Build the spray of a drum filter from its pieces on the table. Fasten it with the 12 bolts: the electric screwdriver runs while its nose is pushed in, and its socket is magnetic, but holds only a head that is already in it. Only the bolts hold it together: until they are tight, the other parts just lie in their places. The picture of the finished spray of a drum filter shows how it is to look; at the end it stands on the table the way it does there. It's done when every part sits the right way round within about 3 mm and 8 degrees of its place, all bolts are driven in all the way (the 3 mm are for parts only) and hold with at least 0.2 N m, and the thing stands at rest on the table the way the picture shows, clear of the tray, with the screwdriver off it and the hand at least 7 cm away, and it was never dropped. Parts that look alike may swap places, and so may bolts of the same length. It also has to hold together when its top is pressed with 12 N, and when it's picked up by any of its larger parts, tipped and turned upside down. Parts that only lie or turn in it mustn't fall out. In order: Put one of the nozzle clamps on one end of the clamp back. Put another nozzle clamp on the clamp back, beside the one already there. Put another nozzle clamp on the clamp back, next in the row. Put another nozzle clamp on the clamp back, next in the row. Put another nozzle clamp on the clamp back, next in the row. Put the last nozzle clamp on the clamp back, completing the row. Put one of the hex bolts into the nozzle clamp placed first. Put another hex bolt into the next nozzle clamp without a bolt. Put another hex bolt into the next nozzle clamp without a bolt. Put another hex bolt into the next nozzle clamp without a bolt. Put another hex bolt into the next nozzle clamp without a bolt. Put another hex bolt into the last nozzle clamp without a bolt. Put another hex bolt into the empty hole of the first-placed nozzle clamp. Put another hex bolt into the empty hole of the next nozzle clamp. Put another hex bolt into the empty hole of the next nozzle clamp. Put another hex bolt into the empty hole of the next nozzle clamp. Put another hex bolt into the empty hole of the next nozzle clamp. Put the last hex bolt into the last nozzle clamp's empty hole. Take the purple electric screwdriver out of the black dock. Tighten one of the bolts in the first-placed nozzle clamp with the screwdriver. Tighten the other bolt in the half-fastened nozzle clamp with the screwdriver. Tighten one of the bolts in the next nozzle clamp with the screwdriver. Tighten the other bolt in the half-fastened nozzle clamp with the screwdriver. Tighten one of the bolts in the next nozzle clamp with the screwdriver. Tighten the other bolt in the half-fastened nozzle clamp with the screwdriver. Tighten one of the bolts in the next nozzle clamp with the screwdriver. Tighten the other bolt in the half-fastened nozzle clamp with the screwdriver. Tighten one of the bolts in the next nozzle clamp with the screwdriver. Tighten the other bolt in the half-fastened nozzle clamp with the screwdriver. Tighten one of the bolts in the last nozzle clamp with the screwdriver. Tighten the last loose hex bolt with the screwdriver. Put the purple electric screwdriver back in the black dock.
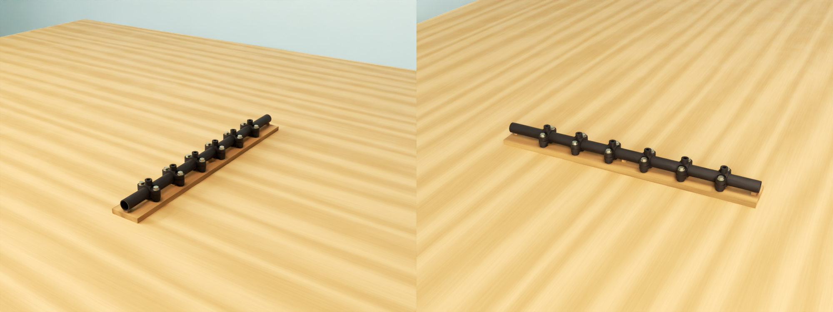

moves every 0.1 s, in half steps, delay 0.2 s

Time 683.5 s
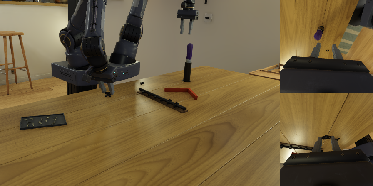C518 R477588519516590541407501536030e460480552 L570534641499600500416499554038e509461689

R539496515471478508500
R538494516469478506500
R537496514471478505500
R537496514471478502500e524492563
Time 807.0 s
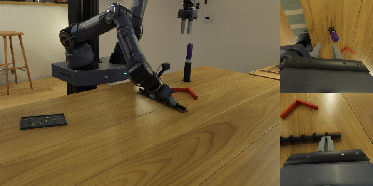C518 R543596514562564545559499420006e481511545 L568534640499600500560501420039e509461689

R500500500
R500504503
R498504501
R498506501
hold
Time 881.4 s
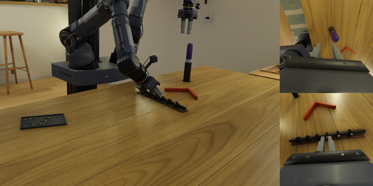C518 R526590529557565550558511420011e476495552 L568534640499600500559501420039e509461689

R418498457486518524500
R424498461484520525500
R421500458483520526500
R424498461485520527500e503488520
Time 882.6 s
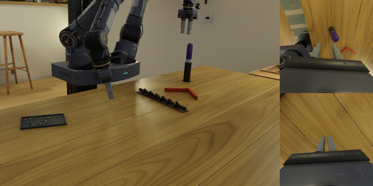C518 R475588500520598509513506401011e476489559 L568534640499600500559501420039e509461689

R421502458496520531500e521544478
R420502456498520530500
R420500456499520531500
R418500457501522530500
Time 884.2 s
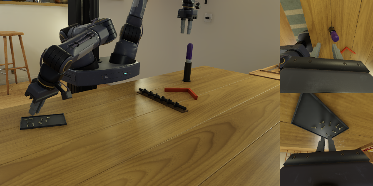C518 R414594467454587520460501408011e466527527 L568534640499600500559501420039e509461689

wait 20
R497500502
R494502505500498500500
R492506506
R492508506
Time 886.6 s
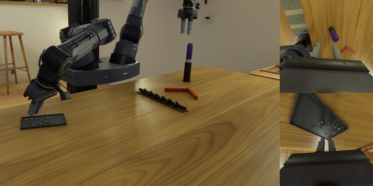C518 R414595467454587520461500408011e467527527 L568534640499600500559501420039e509461689

R491510507500498500500
R492510506
R495508504
R496504501
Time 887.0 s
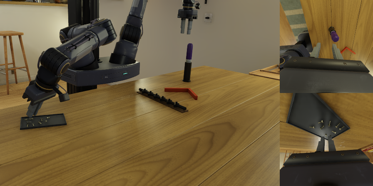C518 R412597468454587519462501407011e467527527 L568534640499600500559501420039e509461689

R497502502500496500500
R498500504500488500500
R501498507500482500500
R502498506500478500500
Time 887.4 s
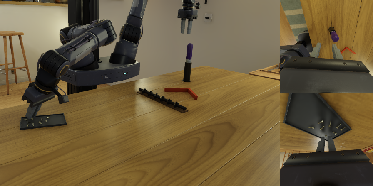C518 R411598468453587518464501407011e468527528 L568534640499600500559501420039e509461689

R501500504
R503502500500502500500
R500506497500510500500
R499506498
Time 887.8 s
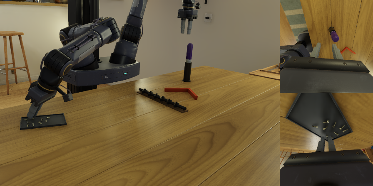C518 R412598469452586513475501403011e470526530 L568534640499600500559501420039e509461689

R498504501499502498500
hold
hold
hold
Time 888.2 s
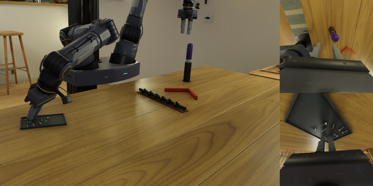C518 R412600469453587515471501404011e469527529 L568534640499600500559501420039e509461689

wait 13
R501498502500500500489
hold
hold
hold
hold
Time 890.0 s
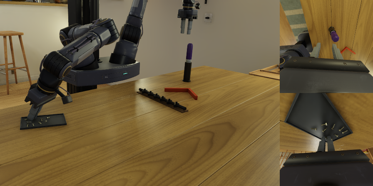C518 R412600469452587515471501404006e469527529 L568534640499600500559501420039e509461689

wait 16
R498498501
R498492501
R498486501e504502502
R504478505
R513474510
R532464521498496494500
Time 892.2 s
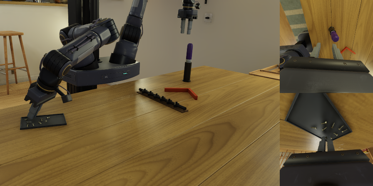C518 R412598469453587515471501404006e470526530 L568534640499600500559500420039e509460689

R549458533497492487500
R564464544497488480500
R571478549498484474500
R575486551497482470500e519434556
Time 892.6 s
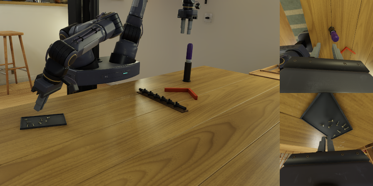C518 R420590474458590511475501403006e476515538 L568534640499600500560501420039e509461689

R577492549498482468500
R575494548499482470500
R574492549501482469500
R572494550501482469500
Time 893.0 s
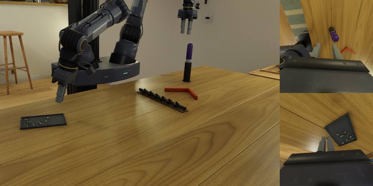C518 R437588485478597505489503401006e478500550 L568534640499600500559501420039e509461689

R572496550504482469500e486454534
R572496550504480469500
R574498549507480469500
R574500549507482469500
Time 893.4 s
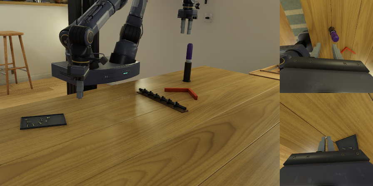C518 R454587495501600505505505400006e475489558 L568534640499600500559501420039e509461689

R574500549507482469500e482476509
R574498549509482470500
R573498547511482471500
R574500549512480470500
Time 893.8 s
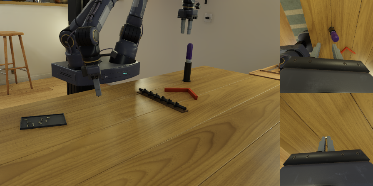C518 R470587506522597511520507402006e470482561 L568534640499600500559501420039e509461689

R573500547512482470500e490498487
R571502546513482472500
R571502546515482473500
R573502547516482472500
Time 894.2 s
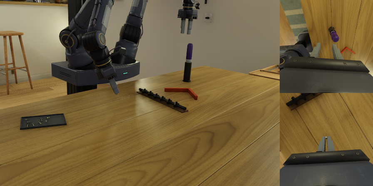C518 R487587517540588524536509407006e468481559 L568534640499600500559501420039e509460689

R574504549516482472500e508524478
R574504549517482474500
R573506547517482476500
R568512545514486482500
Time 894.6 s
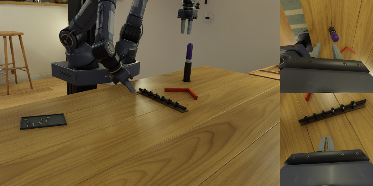C518 R504588527552575541551511415006e469486554 L568534640499600500560501420039e509461689

R558516538507492489500e528528501
R539514528503498495500
R524510517
R509504508
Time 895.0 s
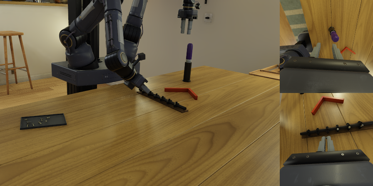C518 R518591536556565552560512421006e474492553 L568534640499600500559501420039e509461689

hold
hold
R499498498
hold
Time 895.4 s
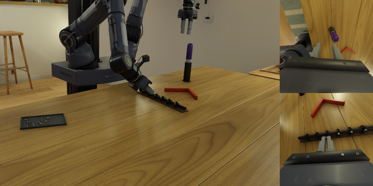C518 R520592538556564552559512420006e475492553 L568534640499600500559501420039e509461689

hold
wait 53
R501500502
R504502505
R505502506
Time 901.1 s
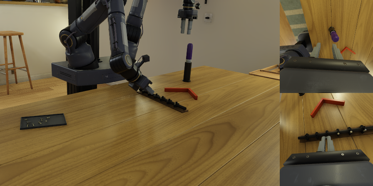C518 R521592538556564552559512420006e475492553 L568534640499600500559501420039e509461689

R506502508
R506502508
R506502508
R505504506
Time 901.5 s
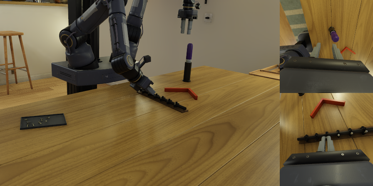C518 R522593539556564552559512420006e475493554 L568534640499600500559501420039e509461689

R505504506
R504504505
R501504502
R500506500
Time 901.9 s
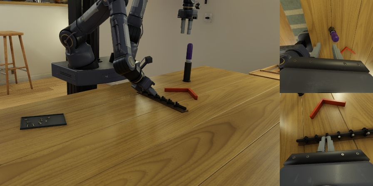C518 R524594540556564552559512420006e476493554 L568534640499600500559501420039e509461689

hold
R497504500
hold
R498504501
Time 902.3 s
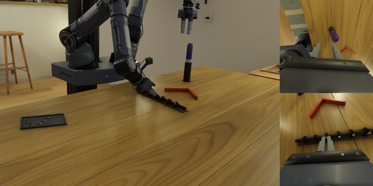C518 R524595540557564552559512420006e476494554 L568534640499600500559501420039e509461689

hold
hold
hold
hold
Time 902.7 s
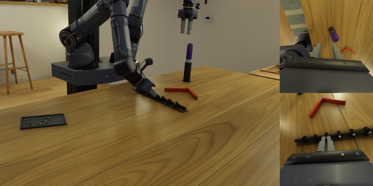C518 R524596540556564552559512420006e477494554 L568534640499600500559501420039e509461689

hold
hold
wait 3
R497500500
R497504500
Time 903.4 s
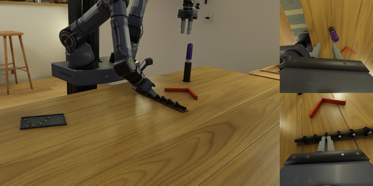C518 R524596540556564552559512420006e477494554 L568534640499600500559501420039e509461689

R498504501
R498502501
hold
hold
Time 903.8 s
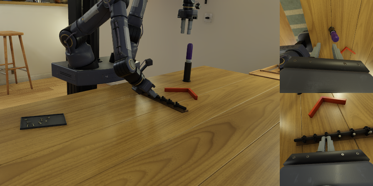C518 R524597540557564552559512420006e477495553 L568534640499600500559501420039e509461689

R498500501
hold
hold
hold
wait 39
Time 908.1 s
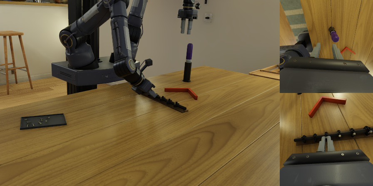C518 R524597540557564552559512420006e477495553 L568534640499600500559501420039e509461689

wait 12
R498500501500500500515
R498500501500500500505
hold
hold
hold
R497492500
R496486498
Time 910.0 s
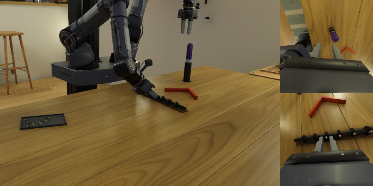C518 R524597540556564552559512420015e477495553 L568534640499600500559501420039e509461689

R494480499
R493476498
R485474491e492486506
R474476483498500501500
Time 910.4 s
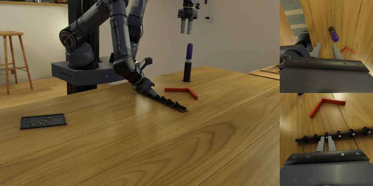C518 R523594540557564552559512420011e475492554 L568534640499600500559501420039e509461689

R454480470495506506500
R431488457490514513500
R425494452488518517500e480472510
R426496454486520521500
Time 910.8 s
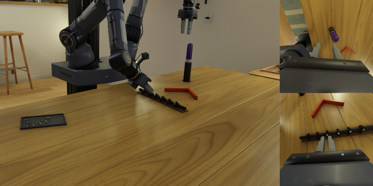C518 R516589535556568548556512418011e471487555 L568534640499600500559501420039e509461689

R430498453486522524500
R428498450486524524500
R427498453487524525500e500488520
R428498457488522527500
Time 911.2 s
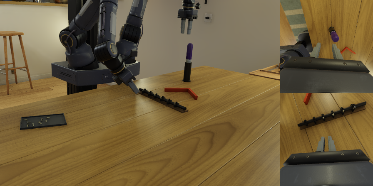C518 R500589524550580532540511409011e468482558 L568534640499600500559501420039e509461689

R431498457490522526500
R430498453490524526500
R429500451491524527500e521512507
R430500453494522528500
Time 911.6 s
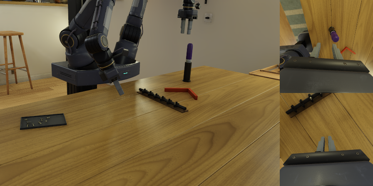C518 R484588514538591516521509403011e468481561 L568534640499600500559501420039e509461689

R432502455497522528500
R430502453497524528500
R432500455497522528500e526536488
R430500456498522527500
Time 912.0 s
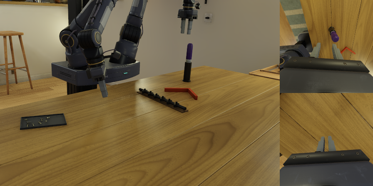C518 R469589503520598507502507400011e473486560 L568534640499600500559501420039e509461689

R431502457501524527500
R431502457501524527500
R433500456501522527500
R431498457504522528500e511556459
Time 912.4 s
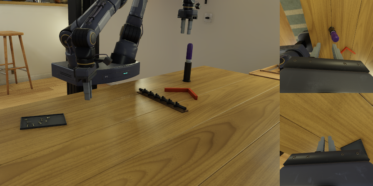C518 R454589493500600505482505402011e477495554 L568534640499600500559501420039e509461689

R430500456507522528500
R429500454508522527500
R429500454507522525500
R429502454508524527500
